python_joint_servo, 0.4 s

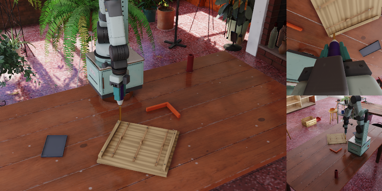R joints 23 22 8 139 -9 20 -41, 302 -116 192, 0 0 -100, 56 -83 0, 35. Camera 1553 -698 1068, -73 42 -54, 48 88 2
arm.servo_j([0.407, 0.376, 0.146, 2.421, -0.153, 0.351, -0.710])
arm.gripper.move(0.035)

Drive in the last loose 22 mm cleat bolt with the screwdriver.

arm.servo_j([0.430, 0.390, 0.133, 2.448, -0.166, 0.311, -0.731])
arm.gripper.move(0.025)
